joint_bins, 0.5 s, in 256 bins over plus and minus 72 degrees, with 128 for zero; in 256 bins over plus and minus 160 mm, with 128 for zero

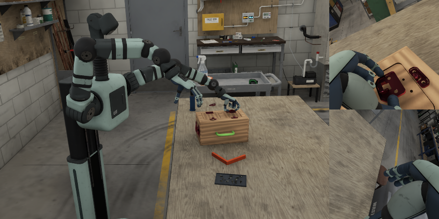R joints 162 15 36 96 44 -30 -13, 530 -140 473, 0 0 -100, 100 0 0, 81, tips 13 -10 103, 18 89 104, 3 89 105, -11 90 102. L joints 114 52 -13 51 -33 -22 3, 563 576 175, 20 -39 -90, -89 -45 -1, 22, tips 13 -15 91, 14 -63 91, 5 -38 53, -9 -36 47. Torso joints 755. Base. Camera 926 -1287 892, -37 86 -34, 92 38 -5

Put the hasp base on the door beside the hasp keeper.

128 128 128 128 128 128 128 255 128 128 128 128 128 128 128 128 128 128 128 128 125 125 130 132 130 134 128 24 128 129 128 128 127 128 128 129 130 128 129 130 128 128 128 128
